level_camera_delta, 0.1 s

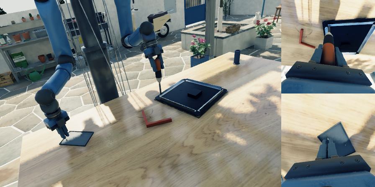R -470 540 653, 0 100 1, 58 -1 81, 8. L 41 377 934, 16 95 -26, 88 -2 47, 39. Base. Camera 1342, -8 49 87, 99 16 0

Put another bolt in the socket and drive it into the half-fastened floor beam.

R502503499500500500501 L499500501500500500491 B500500500
